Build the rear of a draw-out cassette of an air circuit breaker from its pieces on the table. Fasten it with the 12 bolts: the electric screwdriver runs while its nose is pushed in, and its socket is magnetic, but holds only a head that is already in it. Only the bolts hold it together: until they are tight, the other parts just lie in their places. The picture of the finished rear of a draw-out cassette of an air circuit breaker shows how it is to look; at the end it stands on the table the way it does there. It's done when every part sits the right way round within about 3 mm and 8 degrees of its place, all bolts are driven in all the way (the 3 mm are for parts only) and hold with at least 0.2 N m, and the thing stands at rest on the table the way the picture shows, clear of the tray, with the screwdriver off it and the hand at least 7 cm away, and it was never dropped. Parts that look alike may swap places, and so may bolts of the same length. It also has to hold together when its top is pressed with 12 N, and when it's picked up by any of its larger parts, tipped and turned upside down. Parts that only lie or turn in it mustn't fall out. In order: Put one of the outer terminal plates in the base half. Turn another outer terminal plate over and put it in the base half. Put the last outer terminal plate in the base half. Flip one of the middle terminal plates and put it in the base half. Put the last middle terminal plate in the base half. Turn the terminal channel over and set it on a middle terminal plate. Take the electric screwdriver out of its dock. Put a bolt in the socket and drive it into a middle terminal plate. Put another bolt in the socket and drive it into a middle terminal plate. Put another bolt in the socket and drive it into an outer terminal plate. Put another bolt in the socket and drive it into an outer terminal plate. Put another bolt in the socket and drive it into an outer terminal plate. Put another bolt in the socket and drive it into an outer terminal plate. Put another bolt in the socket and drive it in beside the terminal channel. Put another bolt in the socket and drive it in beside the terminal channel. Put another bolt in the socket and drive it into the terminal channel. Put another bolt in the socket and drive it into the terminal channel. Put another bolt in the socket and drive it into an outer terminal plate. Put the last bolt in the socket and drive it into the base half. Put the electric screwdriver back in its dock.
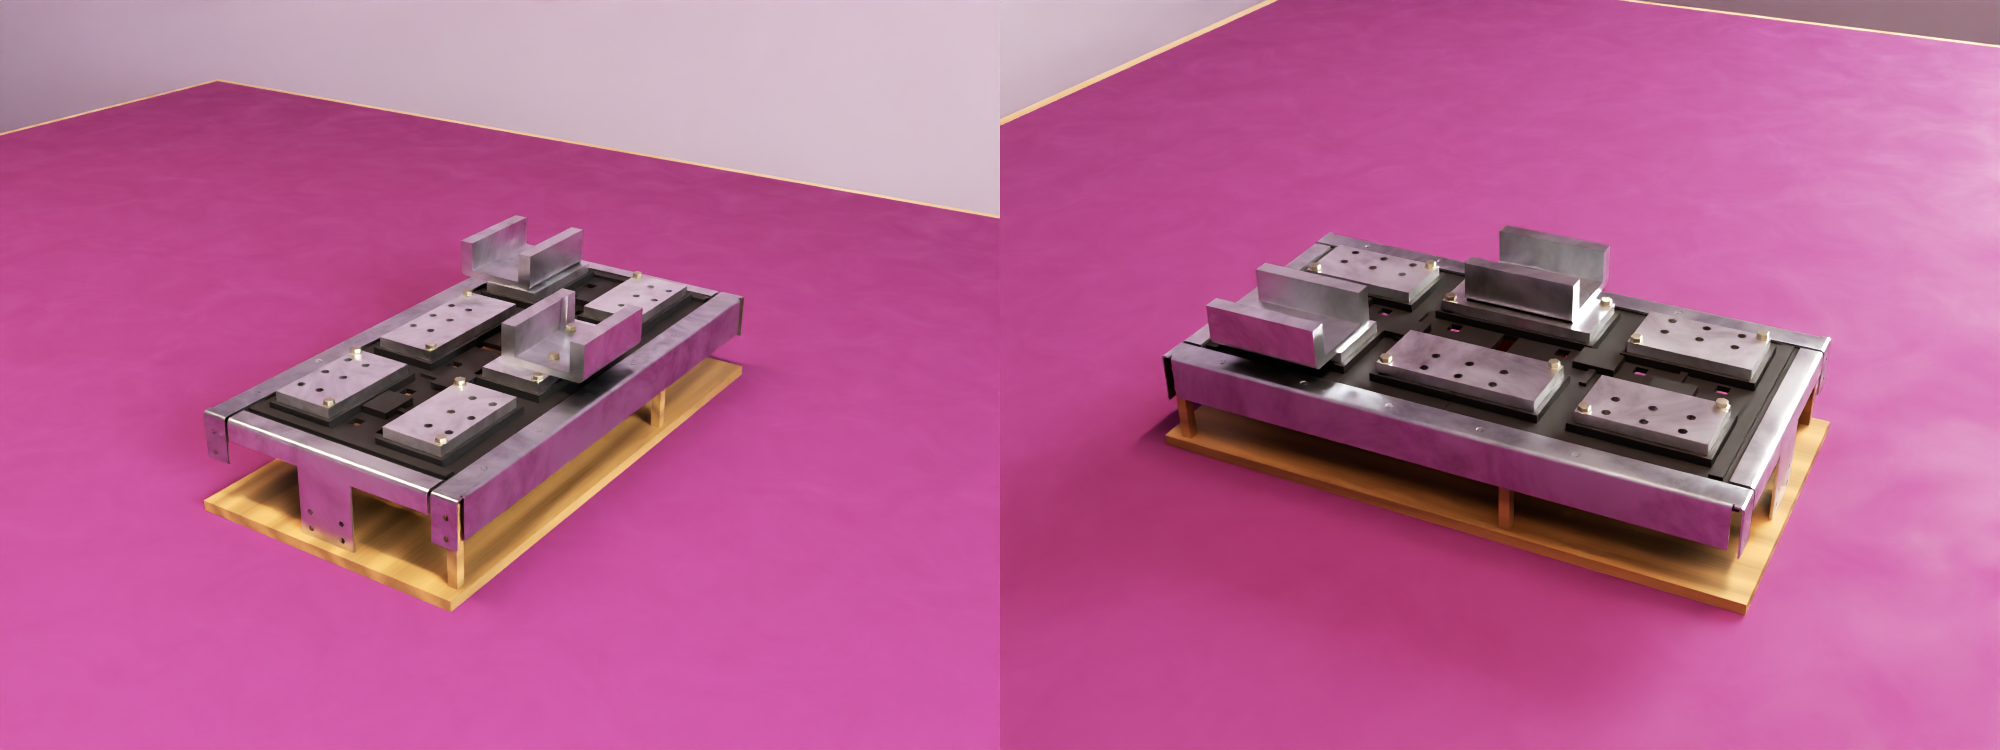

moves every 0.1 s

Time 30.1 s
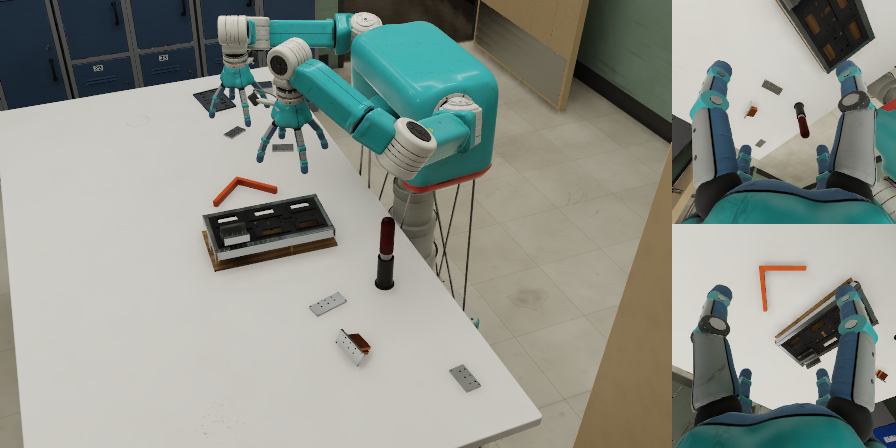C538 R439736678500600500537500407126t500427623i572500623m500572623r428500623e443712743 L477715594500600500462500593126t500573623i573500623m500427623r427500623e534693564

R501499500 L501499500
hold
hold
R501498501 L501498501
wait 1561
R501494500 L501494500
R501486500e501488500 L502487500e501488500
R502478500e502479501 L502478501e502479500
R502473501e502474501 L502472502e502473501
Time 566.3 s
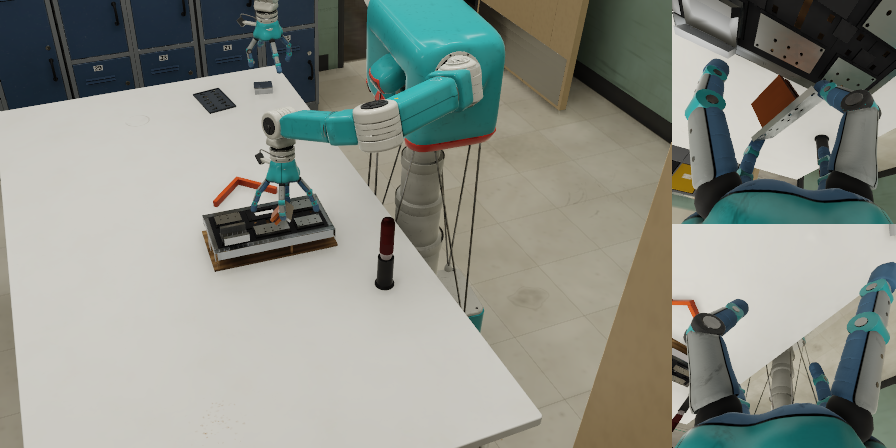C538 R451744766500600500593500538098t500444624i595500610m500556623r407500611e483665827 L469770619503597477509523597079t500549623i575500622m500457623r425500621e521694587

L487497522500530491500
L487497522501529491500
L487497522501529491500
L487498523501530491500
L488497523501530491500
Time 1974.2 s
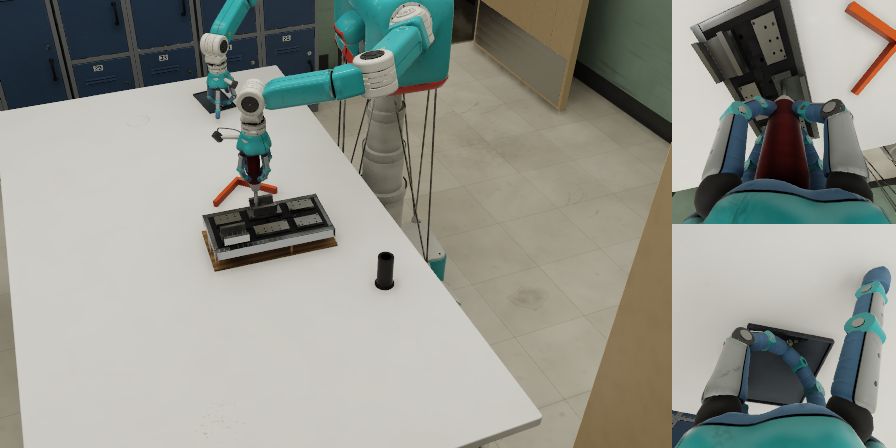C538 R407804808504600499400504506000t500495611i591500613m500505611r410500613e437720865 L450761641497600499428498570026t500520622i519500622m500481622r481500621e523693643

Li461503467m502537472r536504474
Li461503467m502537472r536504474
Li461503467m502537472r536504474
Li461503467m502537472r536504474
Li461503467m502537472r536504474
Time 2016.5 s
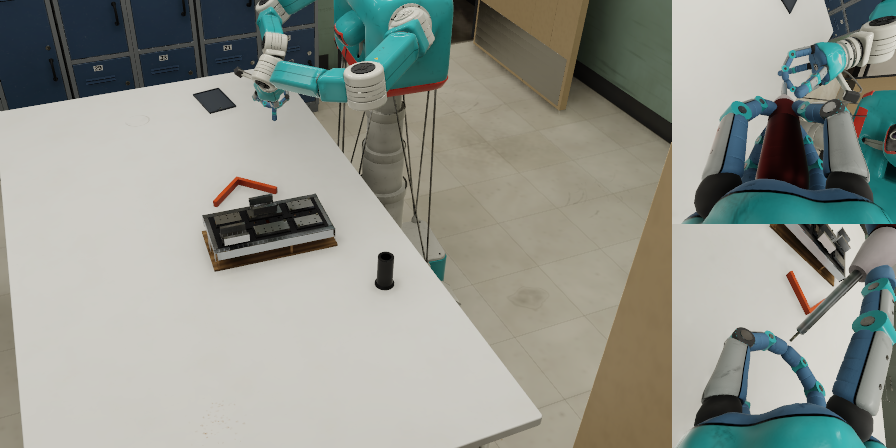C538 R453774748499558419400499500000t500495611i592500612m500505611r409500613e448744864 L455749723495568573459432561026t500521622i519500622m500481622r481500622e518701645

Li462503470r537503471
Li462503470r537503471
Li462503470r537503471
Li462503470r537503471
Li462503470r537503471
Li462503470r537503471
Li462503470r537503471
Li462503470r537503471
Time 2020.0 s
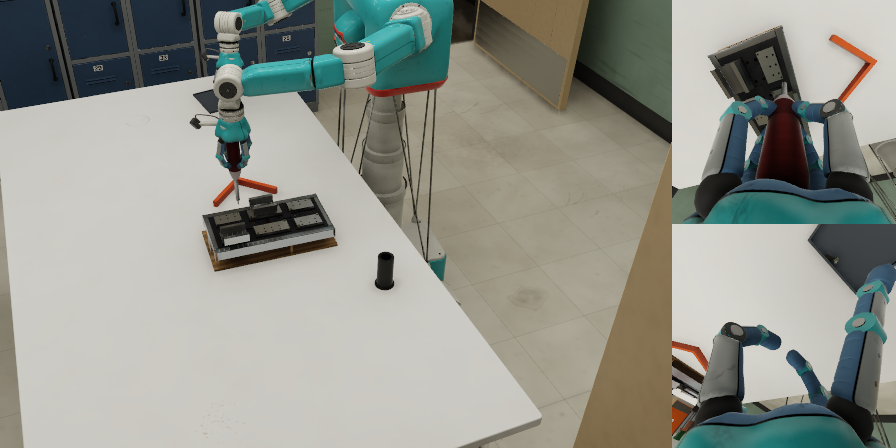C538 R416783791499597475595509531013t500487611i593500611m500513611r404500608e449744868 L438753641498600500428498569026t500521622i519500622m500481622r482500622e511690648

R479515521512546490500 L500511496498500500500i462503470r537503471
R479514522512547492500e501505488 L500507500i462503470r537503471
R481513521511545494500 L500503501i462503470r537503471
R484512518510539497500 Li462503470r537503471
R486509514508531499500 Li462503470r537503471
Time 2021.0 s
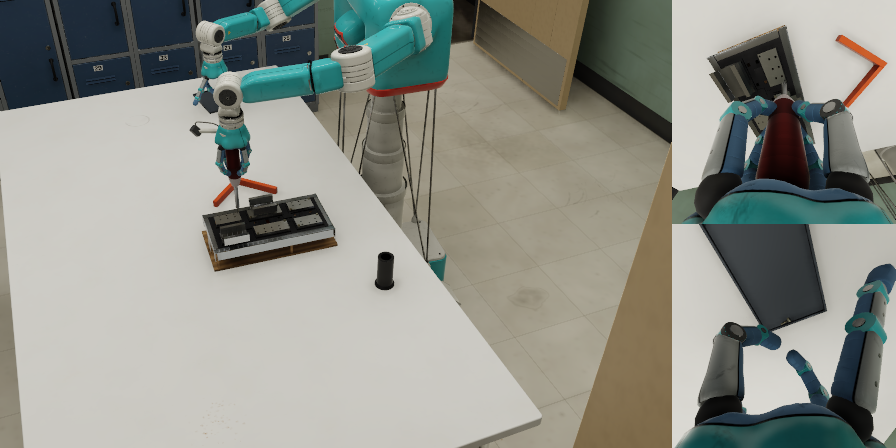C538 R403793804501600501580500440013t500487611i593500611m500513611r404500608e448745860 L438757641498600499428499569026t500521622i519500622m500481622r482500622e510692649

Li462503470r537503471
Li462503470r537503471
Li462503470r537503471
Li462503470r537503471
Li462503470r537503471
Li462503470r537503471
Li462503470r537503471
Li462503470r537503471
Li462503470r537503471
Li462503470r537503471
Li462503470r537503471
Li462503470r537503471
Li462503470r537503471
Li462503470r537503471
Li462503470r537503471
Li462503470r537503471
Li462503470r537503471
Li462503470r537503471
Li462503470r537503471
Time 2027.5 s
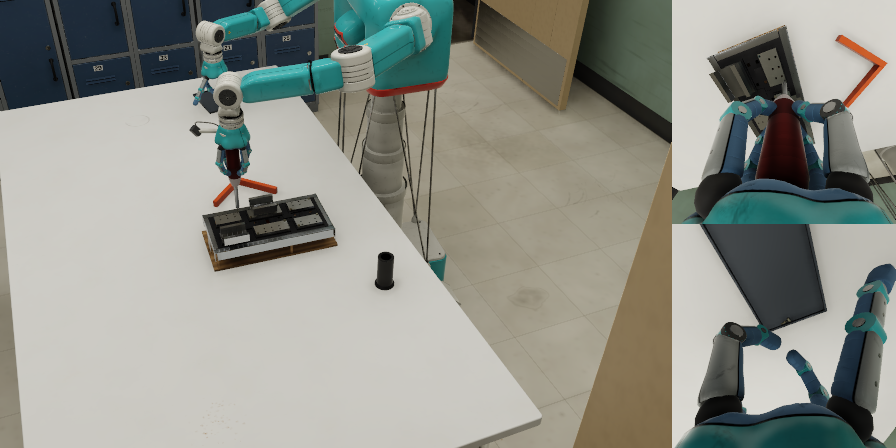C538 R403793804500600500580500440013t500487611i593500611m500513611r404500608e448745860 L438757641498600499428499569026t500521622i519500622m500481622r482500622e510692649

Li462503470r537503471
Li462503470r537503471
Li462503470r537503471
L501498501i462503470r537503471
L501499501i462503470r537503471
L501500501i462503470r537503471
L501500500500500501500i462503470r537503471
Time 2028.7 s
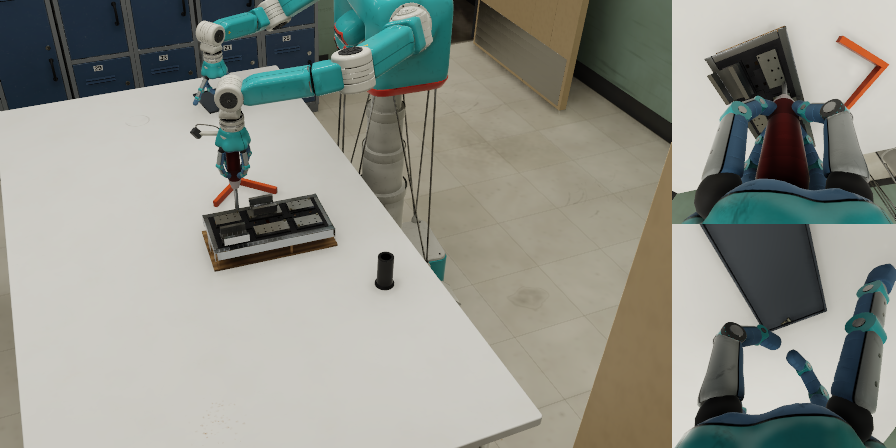C538 R403793804500600500580500440013t500487611i593500611m500513611r404500608e448745860 L438759641497600500428498569026t500521622i519500622m500481622r482500622e511693648

L501500500i462503470r537503471
L501500500i462503470r537503471
L501501501i462503470r537503471
L501500501i462503470r537503471
L501500501t500471481i462503470r537503471
Li462503470r537503471
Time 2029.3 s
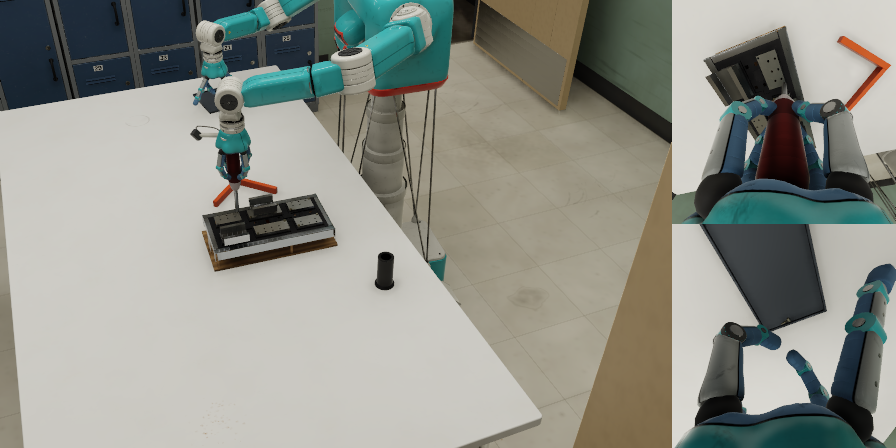C538 R403793804500600500580500440013t500487611i593500611m500513611r404500608e448745860 L438760641497600499428498569026t500521622i519500622m500481622r482500622e510694648

L501498500i462503470r537503471
Li462503470r537503471
Li462503470r537503471
Li462503470r537503471
Li462503470r537503471
Li462503470r537503471
Li462503470r537503471
Li462503470r537503471
Li462503470r537503471
Li462503470r537503471
L501501500i462503470r537503471
L501503500i462503470r537503471
L501505500i462503470r537503471
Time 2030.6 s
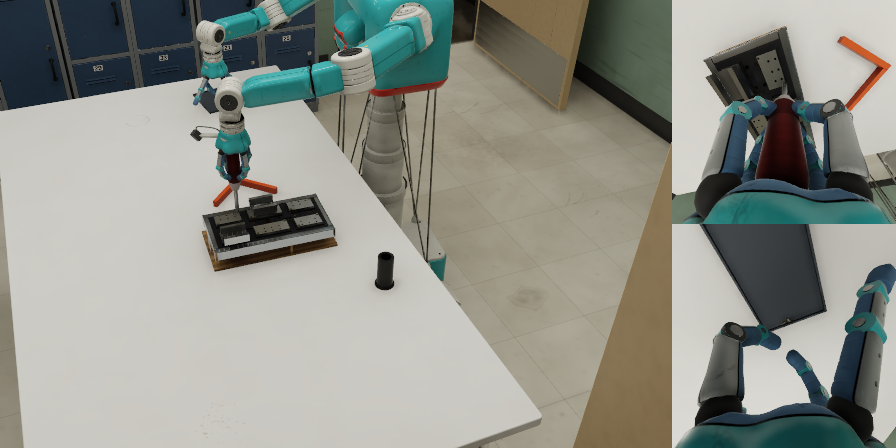C538 R404793804500600500580500440013t500487611i593500611m500513611r404500608e448745860 L438760641497600499428498569026t500520622i519500622m500481622r482500622e510694648

L501505500i462503470r537503471
Li462503470r537503471
Li462503470r537503472
Li462503470r537503472
Li462503470r537503472
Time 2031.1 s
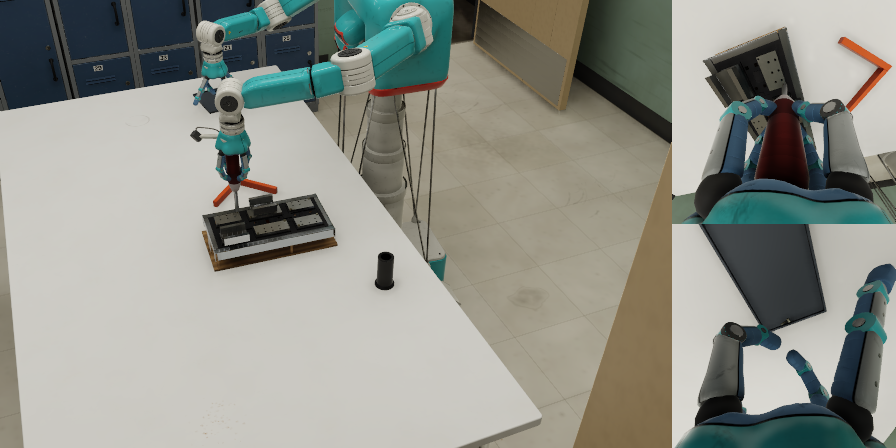C538 R404793804500600500580500440013t500487611i593500611m500513611r404500608e448745860 L437760641497600499428498569026t500521622i519500622m500481622r482500622e510694649

Li462503470r537503472
L502505501i462503470r537503472
L502506501i462503470r537503472
Li462503470m500538468r537503472
L502505500i462503470r537503472
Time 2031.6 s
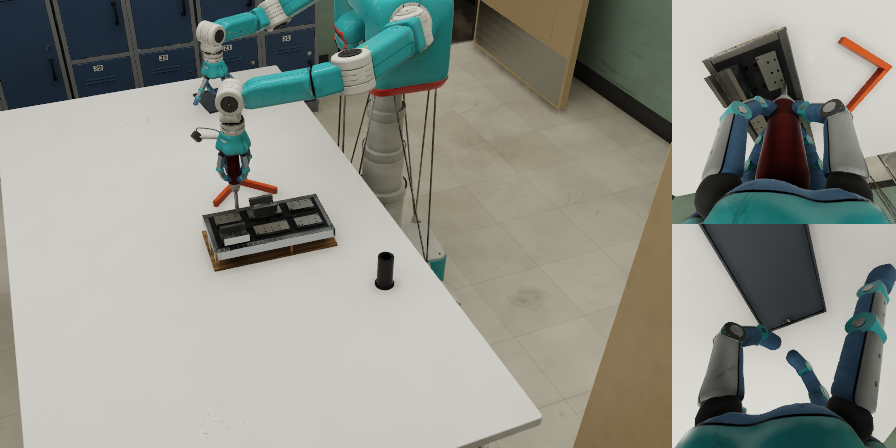C538 R404793804500600500580500440013t500487611i593500611m500513611r404500608e448745860 L437761641497600499428498569026t500521622i519500622m500481622r482500622e510695648

L501506500i462503470r537503472
L502507500i462503470r537503472
Li462503470r537503472
Li462503470r537503472
Li462503470r537503472
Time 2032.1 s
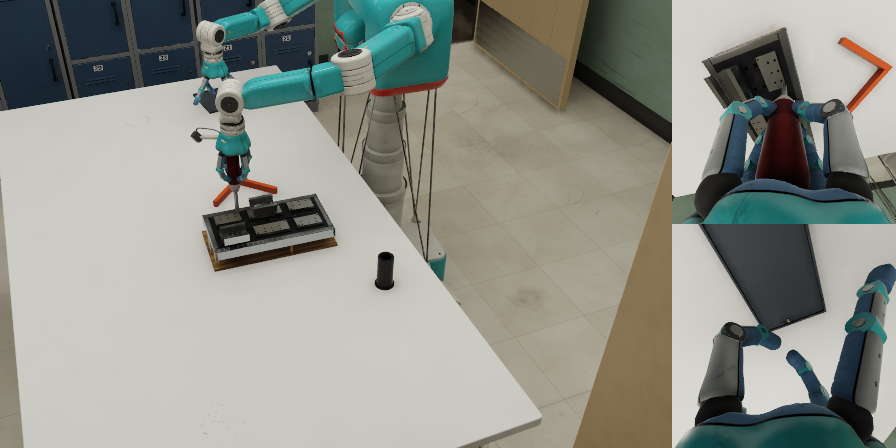C538 R404793804500600500580500440013t500487611i593500611m500513611r404500608e448745860 L437761641496600499428498569026t500521622i519500622m500481621r482500621e510695648

L502507500i462503470r537503472
Li462503470r537503472
L502507500i462503470r537503472
Li462503470r537503472
L502508500i462503470r537503472
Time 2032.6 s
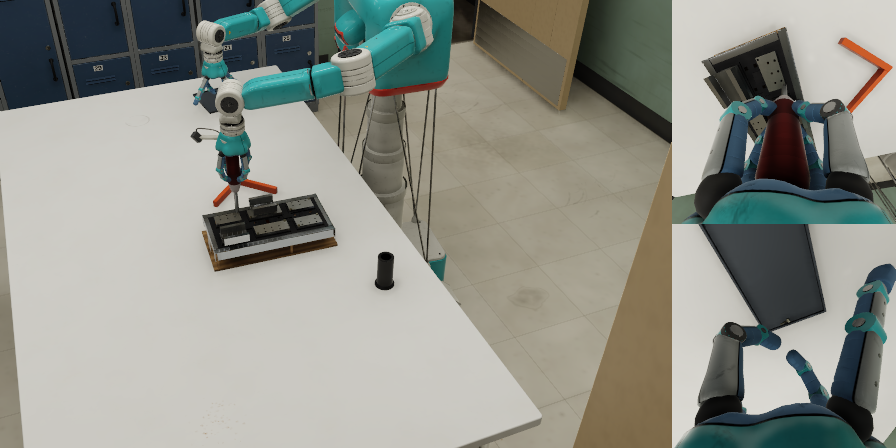C538 R404793804500600500580500440013t500487611i593500611m500513611r404500608e448745860 L437761641496600499428498569026t500521622i519500622m500481621r482500621e510695649

Li462503470r536503472
Li462503470r536503472
Li462503470m500538469r536503472
L502507500i462503470r536503472
Li462503470r536503472
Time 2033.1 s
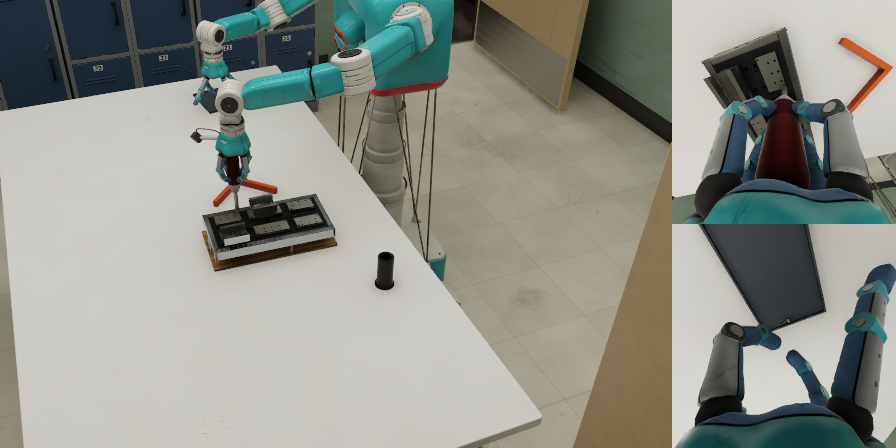C538 R404793804500600500580500440013t500487611i593500611m500513611r404500608e448745860 L437762641496600499428498569026t500521622i519500622m500481621r482500621e510695649

L502508500i462503470r536503472
Li462503470r536503472
Li462503470r536503473
Li462503470r536503473
Li462503470r536503473
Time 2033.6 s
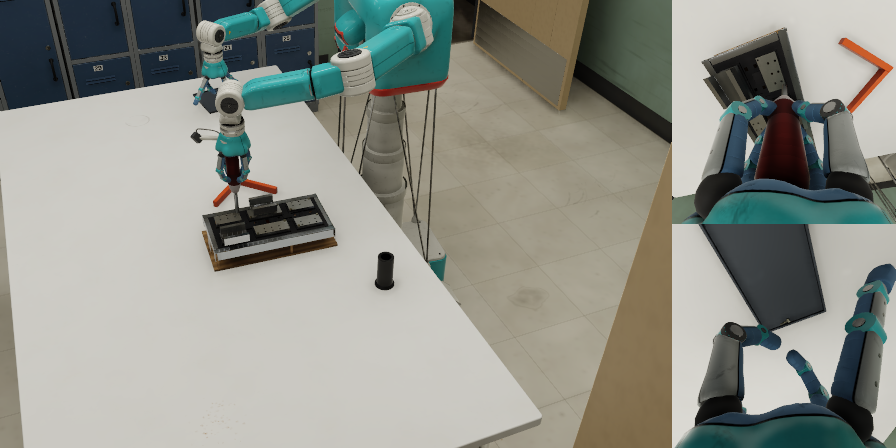C538 R404793804500600500580500440013t500487611i593500611m500513611r404500608e448745860 L437762641496600499428498569026t500521622i519500622m500481621r482500621e510695649

Li462503470r536503473
Li462503470r536503473
Li462503470r536503473
L502508500i462503470r536503473
Li462503470r536503473
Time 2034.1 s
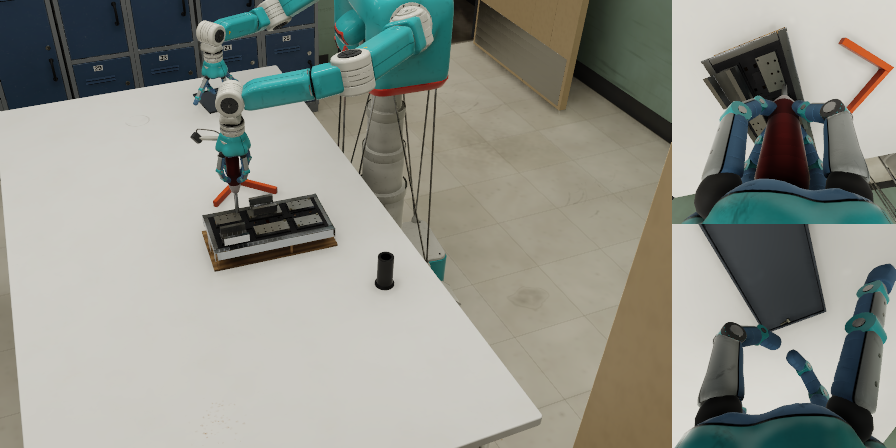C538 R404793804500600500580500440013t500487611i593500611m500513611r404500608e448745860 L437762641496600499428498569026t500521622i519500622m500481621r482500621e510695649

Li462503470r536503473
Li462503470r536503473
Li462503470r536503473
Li462503470r536503473
Li462503470r536503473
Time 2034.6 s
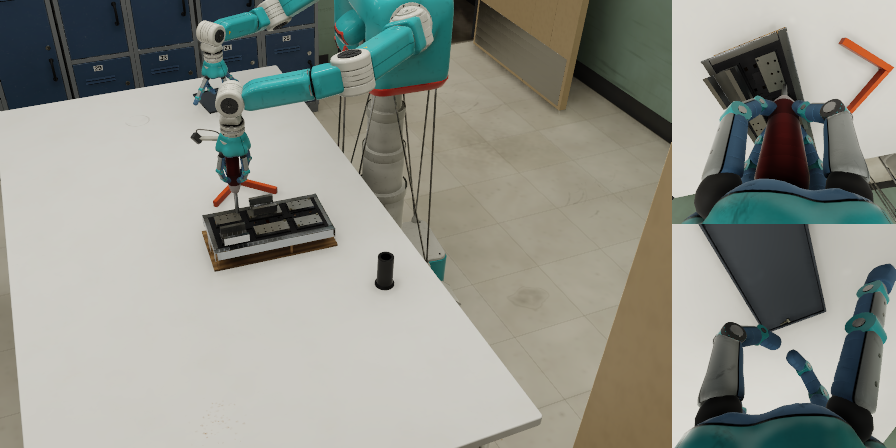C538 R404793804500600500580500440013t500487611i593500611m500513611r404500608e448745860 L437762641496600499428498569026t500521622i519500622m500481621r482500621e510695649

L502508500i462503470r536503473
Li462503470r536503473
Li462503470r536503473
Li462503470r536503473
Li462503470r536503473
Li462503470r536503473
Li462503470r536503473
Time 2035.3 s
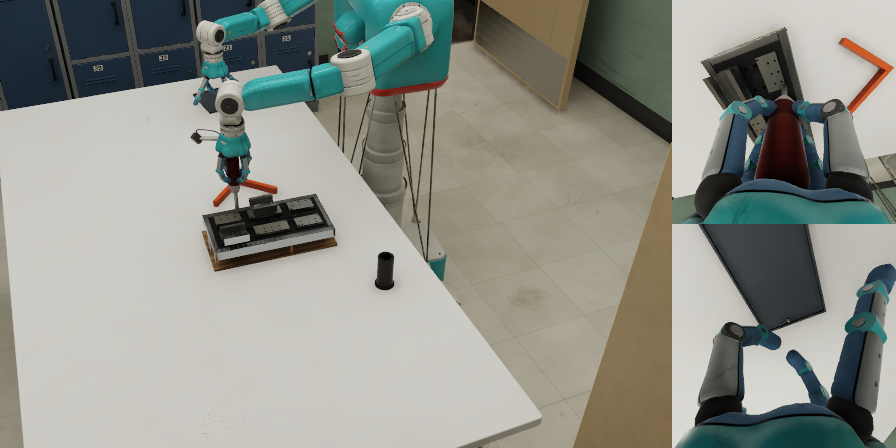C538 R404793804500600500580500440013t500487611i593500611m500513611r404500608e448745860 L437762641496600499428498569026t500520622i519500622m500481621r482500621e510695649

Li462503470r536503473
Li462503470r536503473
Li462503470r536503473
Li462503470r536503473
R500499500500501500500 Li462503469r536503473
R501502500500502500500 Li462503469r536503473
R502506501500504500500m500501500 Li462503469r536503473
R503510502500506500500 Li462503469r536503473
R503514502500506500500t500499500 Li462503469r536503473
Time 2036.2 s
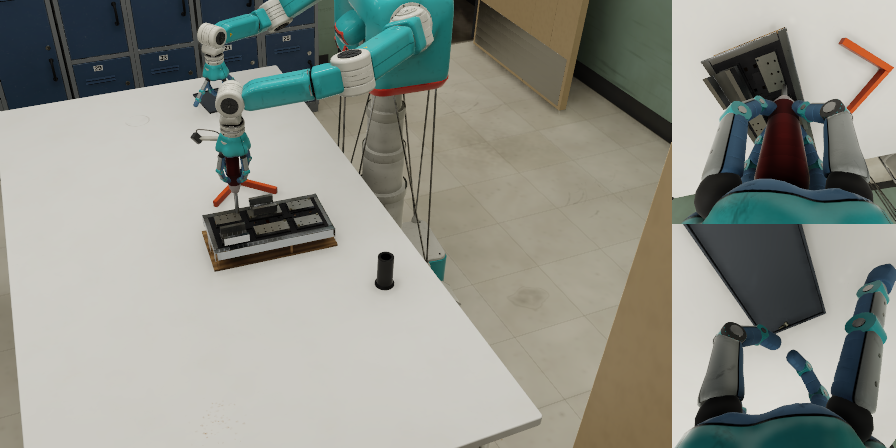C538 R404796805500600500576500435014t500487611i593500611m500514611r404500608e450747861 L437762641496600499428498569026t500520622i519500622m500481621r482500621e510695649

R502517501500505500500 Li462503469r536503473
R502516500500504500500 Li462503469r536503473
R501514500 Li462503469r536503473
R500510500 Li462503469r536503473
R500506500 Li462503469r536503473
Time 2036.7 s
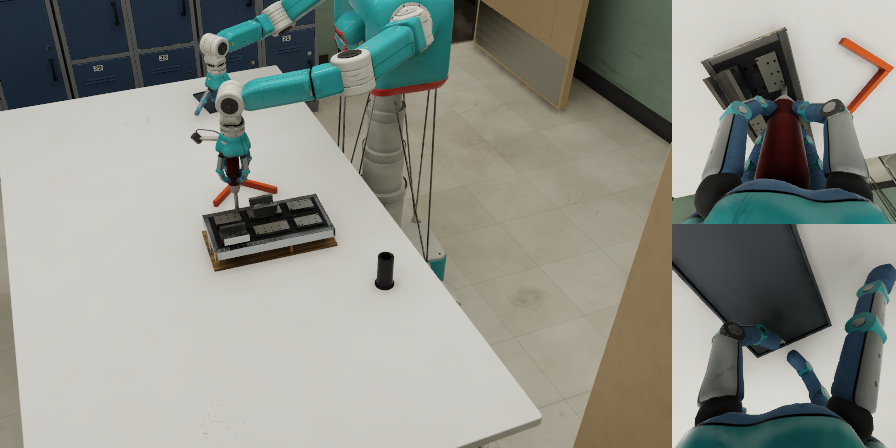C538 R405804805500600500572500431015t500486611i593500611m500514611r404500608e452750860 L437762641496600499428498569026t500520622i519500622m500481621r482500621e510695649

R500503500 Lt500471480i462503469r536503473
R499501501 Li462503469r536503473
R498499502 Li462503469r536503473
R497498503 Li462503469r536503473
R496498503 Li462503469r536503473
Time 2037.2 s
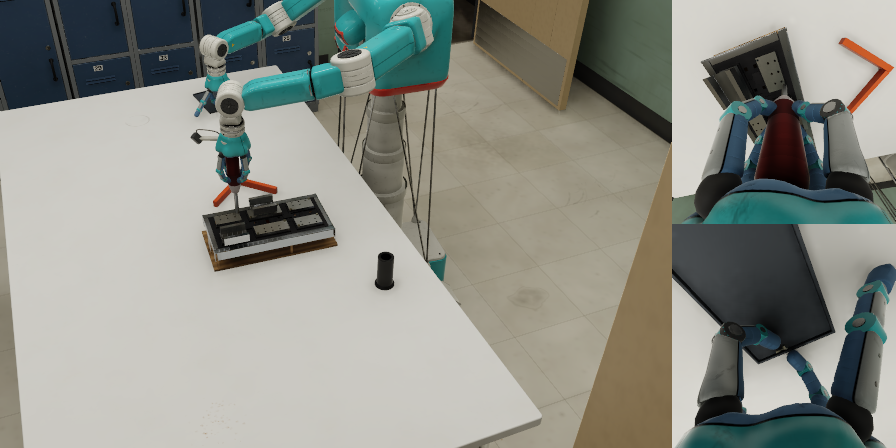C538 R404805806500600500572500431015t500486611i593500611m500514611r404500608e452750860 L437762641496600499428498569026t500520622i519500622m500481621r482500621e510695649

R495499502 Li462503469r536503473
R495499502 Li462503469r536503473
R496499503 Li462503469m501538470r536503474
R496498504 Li462503469r536503474
R497498503 Li462503469r536503474
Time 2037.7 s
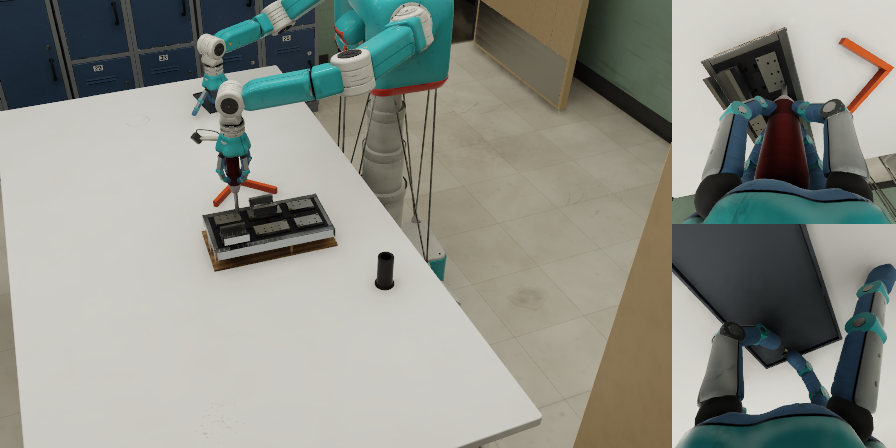C538 R402806808500600500572500431015t500486611i593500611m500514611r404500608e452749861 L437762641496600499428498569026t500520622i519500622m500481621r482500621e510695649

R497496502 Li462503469r536503474
R497494502 Li462503469r536503474
R498489502t500501499i503500497m500498499 Li462503469m501538470r536503474
R499483501t500503498i501500499m500495497r503500503 Li462503469m501538470r536503474
R500479500t500505497i498500501m500492495r505500504 Li462503469m501538470r536503474
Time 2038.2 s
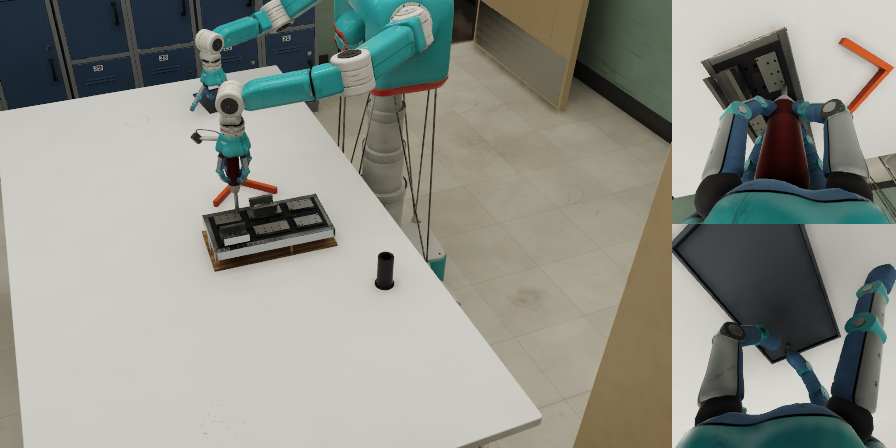C538 R401801810500600500572500431012t500487610i593500612m500512610r404500609e450748862 L437762641496600499428498569026t500520622i519500622m500481621r482500621e510695649

R500477499t500500501i502500498m500501501r500500499 Li461503469m501538470r536503474
R500479499i505500496r498500498 Li461503469m501538470r536503474
R500485500i508500493 Li461503469m501538470r536503474
R500491500i506500495 Li461503469m501538470r536503474
R500495499i503500497 Li461503469m501538470r536503474
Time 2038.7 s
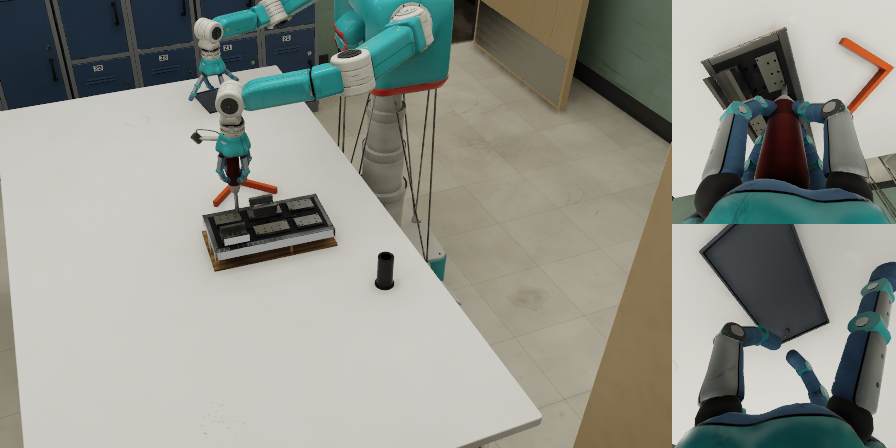C538 R401793810500600500572500431013t500487611i595500609m500513611r403500608e449745864 L437762641496600499428498569026t500520622i519500622m500481621r482500621e510695649

Ri501500499 Li461503469m501538470r536503474
Li461503469m501538470r536503474
Li461503469m501538470r536503474
Li461503469m501538470r536503474
Li461503469m501538470r536503474
Li461503469m501538470r536503474
Li461503469m501538470r536503474
Li461503469m501538470r536503474
Li461503469m501538470r536503474
Li461503469m501538470r536503474
Li461503469m501538470r536503474
Li461503469m501538470r536503474
Li461503468m501538470r536503474
Li461503468m501538470r536503474
Li461503468m501538470r536503474
Li461503468m501538470r536503474
Li461503468m501538470r536503474
Li461503468m501538470r536503474
Li461503468m501538470r536503474
L502507500i461503468m501538470r536503474
L502505500i461503468m501538470r536503474
L502503500i461503468m501538470r536503474
L502499500i461503468m501538470r536503474
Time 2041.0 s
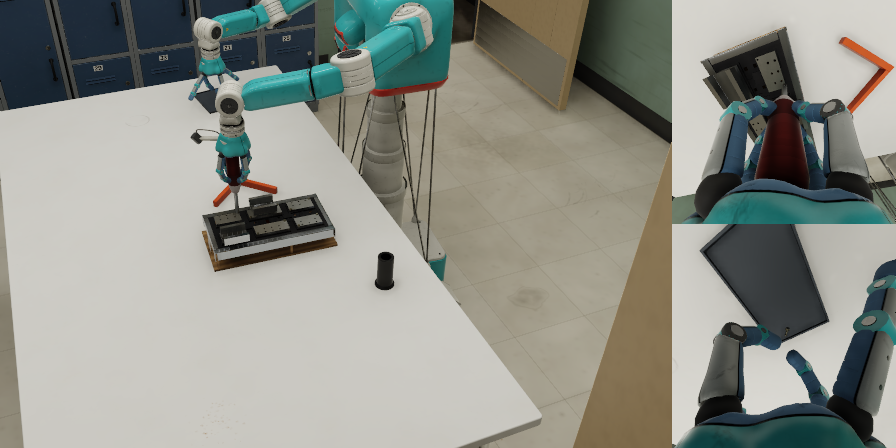C538 R401792809500600500572500431013t500487611i596500608m500513611r403500608e449745863 L437762641497600499428498569026t500520622i519500622m500481622r482500621e510695649

L502493501i461503468m501538470r536503474
L501488501i461503468m501538470r536503473
L501484500i461503468m501538470r536503473
L501480500i461503468m501538469r536503473
L502484501i461503468m501538469r536503473
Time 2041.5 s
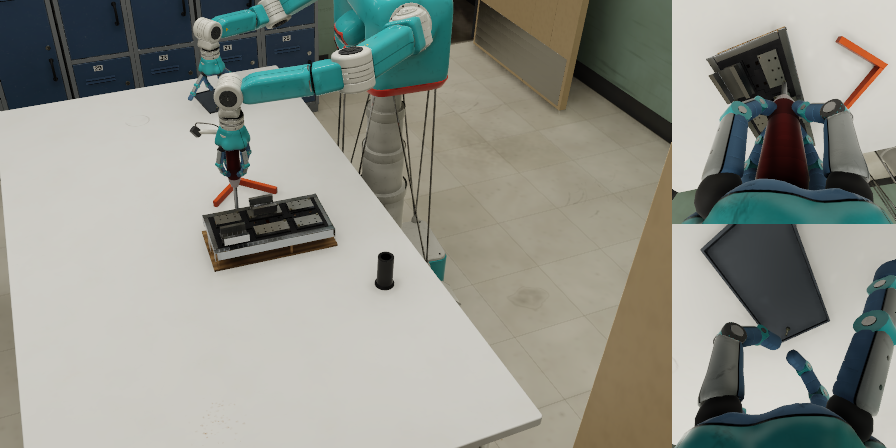C538 R401792809500600500572500431013t500487611i596500608m500513611r403500608e449745863 L438756641497600499428498569026t500520622i519500622m500481622r481500622e511693648

L501489500i461503468m501538469r536503473
L501494500i461503468m501538469r536503473
Li461503468m501538469r536503473
Li461503468m501538469r536503473
Li461503468m501538469r536503473
Li461503468m501538469r536503473
Li461503468m501538469r536503473
Li461503468m501538469r536503473
Li461503468m501538469r536503473
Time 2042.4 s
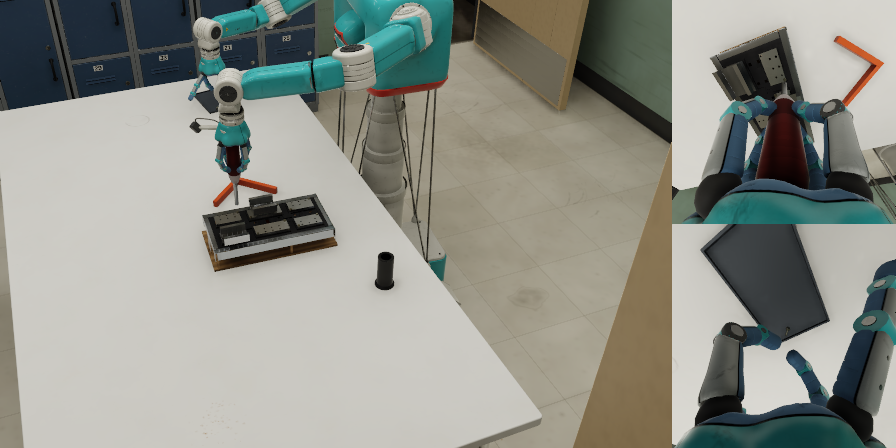C538 R401792809500600500572500431013t500487611i596500608m500513611r403500608e449745863 L438754641497600500428498569026t500520622i519500622m500481622r481500622e511692648

Li461503468m501538469r536503473
Li461503468m501538469r536503473
Li461503468m501538469r536503472
Li461503468m501538469r536503472
Li461503468m501538469r536503472
Li461503468m501538469r536503473
Li461503468m501538469r536503473
Li461503468m501538469r536503472
Li461503468m501538469r536503472
Li461503468m501538469r536503472
Li461503468m501538469r536503472
Li461503468m501538469r536503472
Li461503468m501538469r536503472
Li461503468m501538469r536503472
Li461503468m501538469r536503472
Li461503468m501538469r536503472
Li461503468m501538469r536503473
Li461503468m501538469r536503473
Li461503468m501538469r536503472
Li461503468m501538469r536503472
Li461503468m501538469r536503472
Li461503468m501538469r536503473
Li461503468m501538469r536503473
Li461503468m501538469r536503473
Li461503468m501538469r536503472
Li461503468m501538469r536503472
Li461503468m501538469r536503473
Li461503468m501538469r536503473
Li461503468m501538469r536503473
Li461503468m501538469r536503473
Li461503468m501538469r536503472
Lt500471481i461503468m501538469r536503472
Li461503468m501538469r536503473
Li461503468m501538469r536503473
Li461503468m501538469r536503472
Li461503468m501538469r536503472
Li461503468m501538469r536503472
Li461503468m501538469r536503473
Li461503468m501538469r536503473
Li461503468m501538469r536503472
Li461503468m501538469r536503472
Li461503468m501538469r536503472
Li461503468m501538469r536503472
Li461503468m501538469r536503472
Li461503468m501538469r536503472
Li461503468m501538469r536503472
Li461503468m501538469r536503472
Li461503468m501538469r536503472
Li461503468m501538469r536503472
Li461503468m501538469r536503472
Li461503468m501538469r536503472
Li461503468m501538469r536503472
Li461503468m501538469r536503472
Li461503468m501538469r536503472
Li461503468m501538469r536503472
Li461503468m501538469r536503472
Li461503468m501538469r536503472
Li461503468m501538469r536503472
Li461503468m501538469r536503472
Li461503468m501538469r536503472
Li461503468m501538469r536503472
Li461503468m501538469r536503472
Li461503468m501538469r536503472
Li461503468m501538469r536503472
Li461503468m501538469r536503472
Li461503468m501538469r536503472
Li461503468m501538469r536503472
Li461503468m501538469r536503472
Li461503468m501538469r536503472
Li461503468m501538469r536503472
Li461503468m501538469r536503472
Li461503468m501538469r536503472
Li461503468m501538469r536503472
Li461503468m501538469r536503472
Li461503468m501538469r536503472
Li461503468m501538469r536503472
Li461503468m501538469r536503472
Li461503468m501538469r536503472
Li461503468m501538469r536503472
Li461503468m501538469r536503472
Li461503468m501538469r536503472
Li461503468m501538469r537503472
Li461503468m501538469r537503472
Li461503468m501538469r537503472
Li461503468m501538469r536503472
Li461503468m501538469r536503472
Li461503468m501538469r537503472
Li461503468m501538469r537503472
Li461503468m501538469r537503472
Li461503468m501538469r537503472
Li461503468m501538469r537503472
Li461503468r537503472
Li461503468r537503472
Li461503468r537503472
Li461503468r537503472
Li461503468r537503472
Li461503468r537503472
Li461503468r537503472
Li461503468r537503472
Li461503468r537503472
Li461503468r537503472
Li461503468r537503472
Li461503468r537503472
Li461503468r537503472
Li461503468r537503472
Li461503468r537503472
Li461503468r537503472
Li461503468r537503472
Li461503468r537503472
Li461503468r537503472
Li461503468r537503472
Li461503468r537503472
Li461503468r537503472
Li461503468r537503472
Li461503468r537503472
Li461503468r537503472
Li461503468r537503472
Li461503468r537503472
Li461503468r537503472
Li461503468r537503472
Li461503468r537503472
Li461503468r537503472
Li461503468r537503472
Li461503468r537503472
Li461503468r537503472
Li461503468r537503472
Li461503468r537503472
R501499500500497500500 Li461503468r537503472
R501499499500493500500 Li461503468r537503472
R501498498500485500500 Li461503468r537503472
R502498496500476500500 Li461503468r537503472
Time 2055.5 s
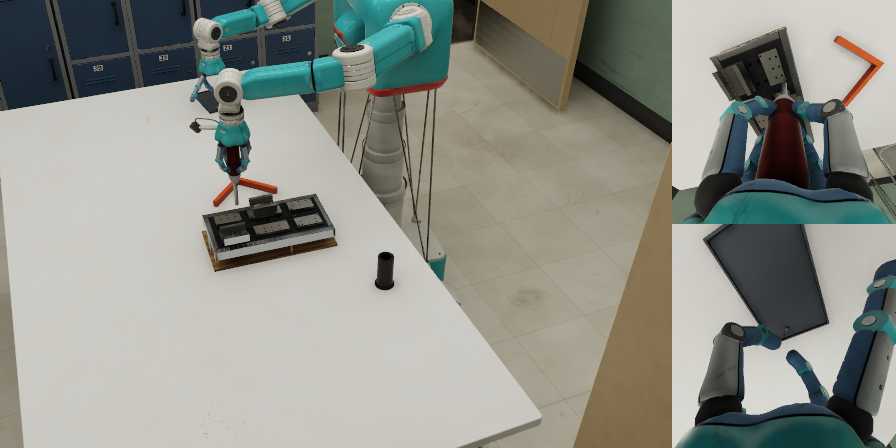C538 R401793809501600500580500440013t500487611i596500608m500513611r403500608e448744863 L438754641497600500428498569026t500520622i519500622m500481622r481500622e511692648

R503499494500468501500 Li461503468r537503472
R503499493500462501500e497495498 Li461503468r537503472
R503499494500462500500 Li461503468r537503472
R502499494500466500500 Li461503468r537503472
R502499496500474500500 Li461503468r537503472
